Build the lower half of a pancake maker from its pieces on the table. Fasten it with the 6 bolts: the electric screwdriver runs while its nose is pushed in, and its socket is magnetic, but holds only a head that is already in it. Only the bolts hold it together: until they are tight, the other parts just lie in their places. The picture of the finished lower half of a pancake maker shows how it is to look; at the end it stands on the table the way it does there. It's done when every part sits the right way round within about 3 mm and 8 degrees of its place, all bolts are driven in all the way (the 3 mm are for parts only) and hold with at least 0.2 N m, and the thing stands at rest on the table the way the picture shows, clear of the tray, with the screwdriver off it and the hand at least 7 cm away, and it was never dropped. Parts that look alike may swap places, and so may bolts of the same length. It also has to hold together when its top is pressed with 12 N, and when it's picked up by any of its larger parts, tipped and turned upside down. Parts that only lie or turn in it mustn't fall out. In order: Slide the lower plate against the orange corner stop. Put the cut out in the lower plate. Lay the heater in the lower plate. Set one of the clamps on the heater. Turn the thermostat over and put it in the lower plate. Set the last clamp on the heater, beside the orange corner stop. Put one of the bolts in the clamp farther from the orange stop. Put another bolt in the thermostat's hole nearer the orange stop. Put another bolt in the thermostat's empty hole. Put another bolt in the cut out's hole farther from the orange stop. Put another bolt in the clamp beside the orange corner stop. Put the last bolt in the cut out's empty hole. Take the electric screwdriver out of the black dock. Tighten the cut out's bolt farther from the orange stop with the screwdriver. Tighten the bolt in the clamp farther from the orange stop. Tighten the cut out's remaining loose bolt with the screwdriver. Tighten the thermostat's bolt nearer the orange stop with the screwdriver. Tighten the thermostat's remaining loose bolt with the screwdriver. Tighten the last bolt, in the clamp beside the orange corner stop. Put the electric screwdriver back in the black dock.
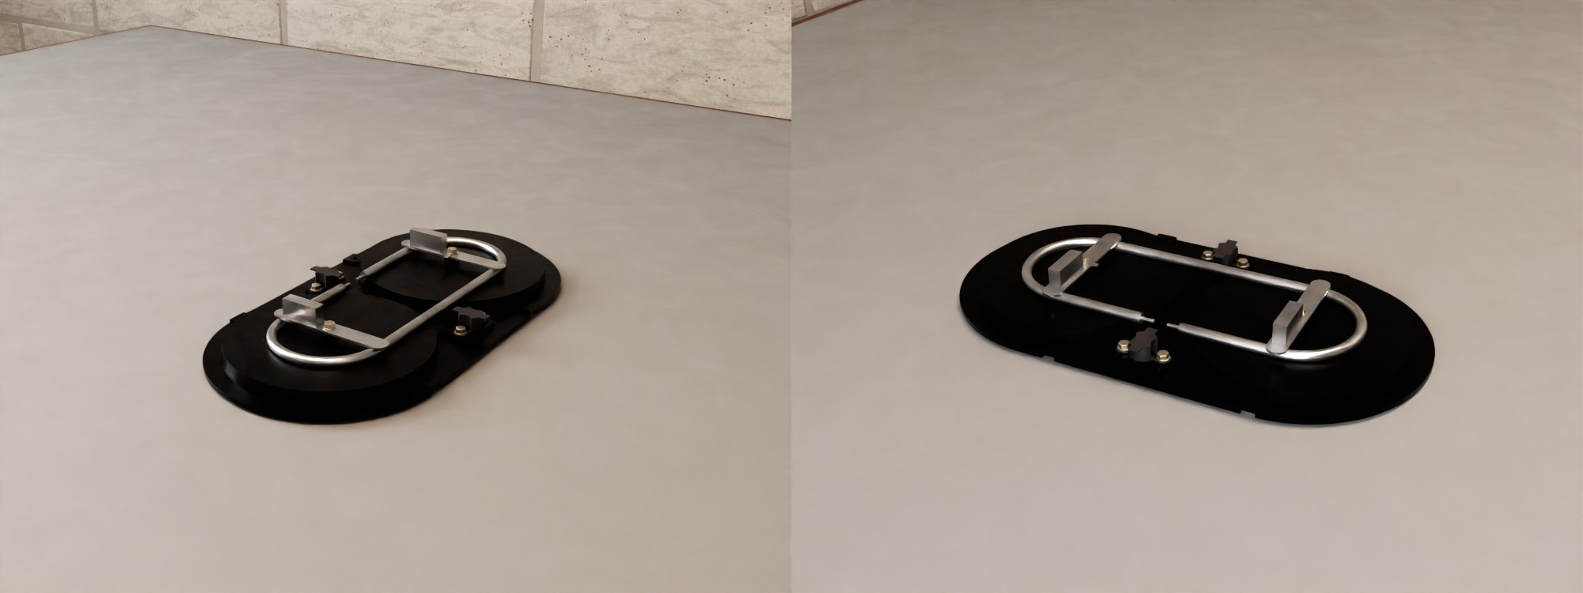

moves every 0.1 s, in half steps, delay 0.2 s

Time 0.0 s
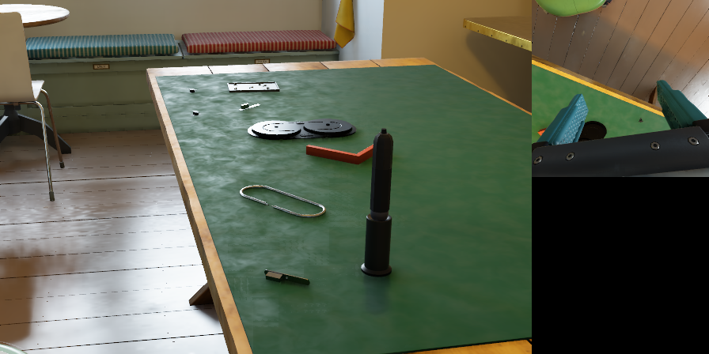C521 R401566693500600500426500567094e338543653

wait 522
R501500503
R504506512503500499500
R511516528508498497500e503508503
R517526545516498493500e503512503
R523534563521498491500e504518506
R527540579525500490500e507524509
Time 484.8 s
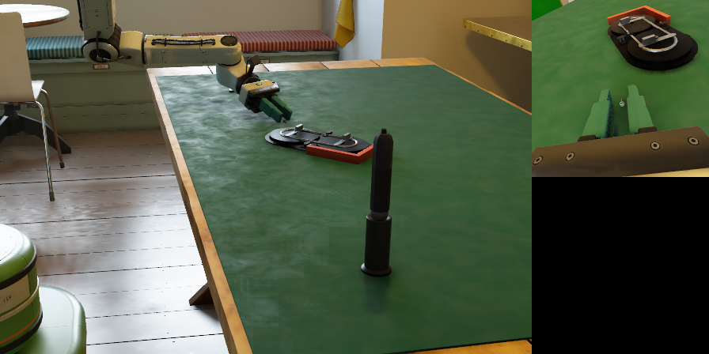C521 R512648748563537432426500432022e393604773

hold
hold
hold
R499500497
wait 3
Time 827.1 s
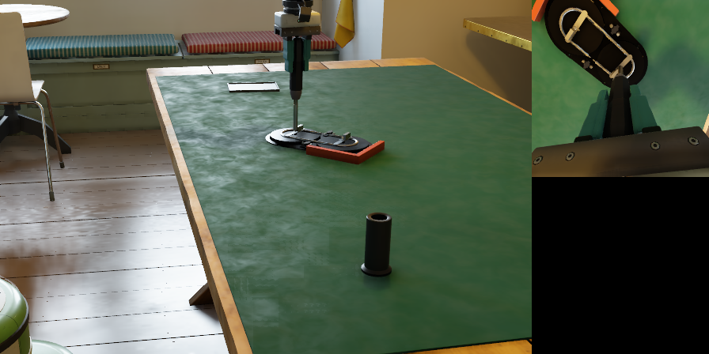C521 R517610713500600500406500466028e438522730

R496480509
R497486507
hold
hold
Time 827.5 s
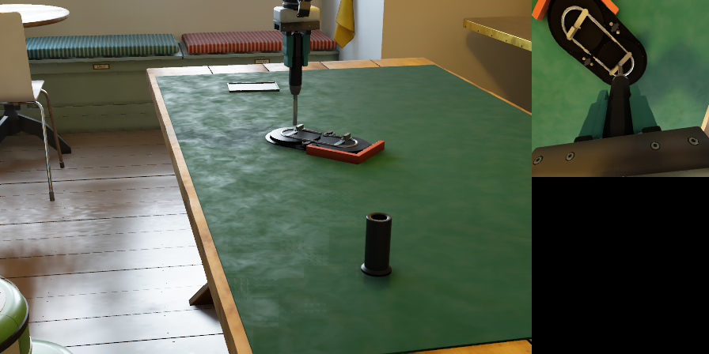C521 R517607714500600500406500466028e437520731

hold
hold
hold
hold
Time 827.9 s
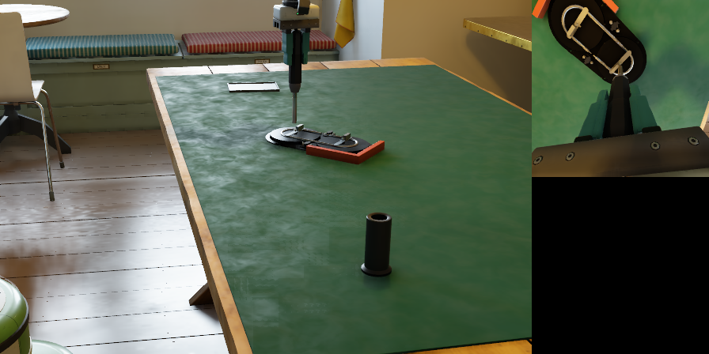C521 R516606715500600500406500466028e437520731

hold
hold
hold
hold
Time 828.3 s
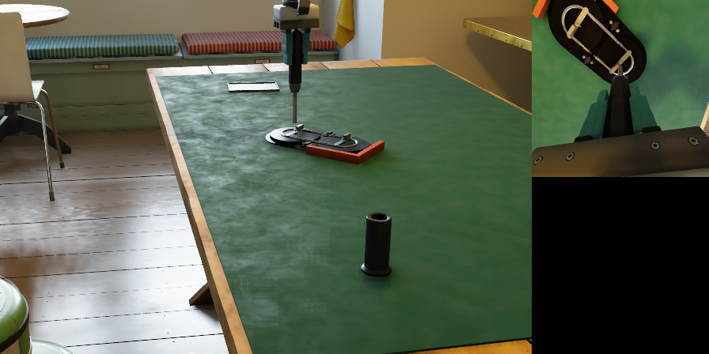C521 R516606715500600500406500466028e437520731

hold
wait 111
R500498496501498498500
R499500487508486497500
R497504475517472496500
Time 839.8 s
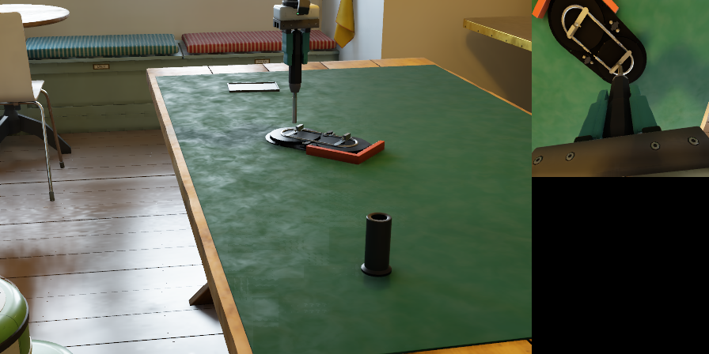C521 R516606715500600500406500466028e436520731

R498508461526458495500e513536488
R502512451530450495500
R509516450531450497500
R512516459527458498500
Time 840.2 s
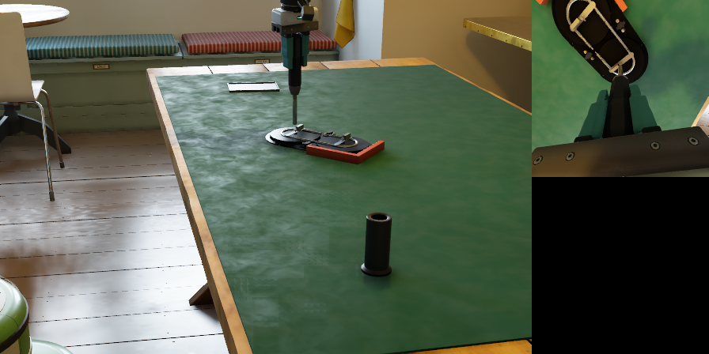C521 R516608709502599514416509446028e439526729

R508512475517474500500
R504508491508488501500
hold
hold
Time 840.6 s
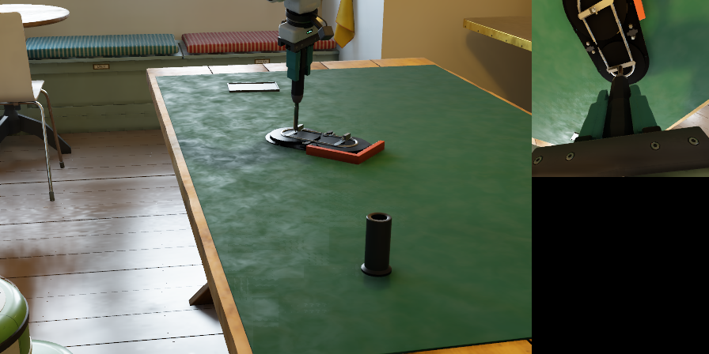C521 R518611702498596529431519430028e447531725

R499498502498500499500
R499498504
R498498506498500499500
R500498504
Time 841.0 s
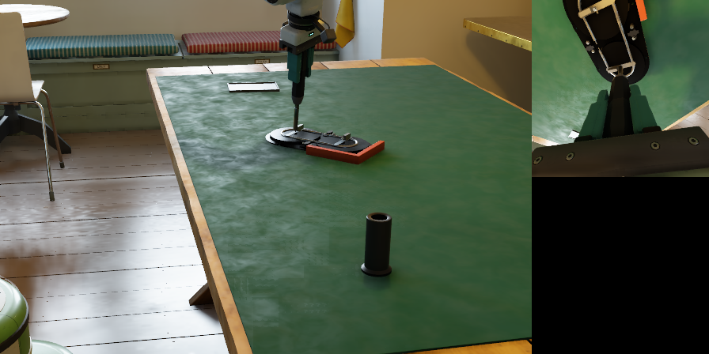C521 R518611702497596529432520429028e448532724

R500498504497500501500
R500496506496500500500
R499494514490500498500
R498492521484500498500
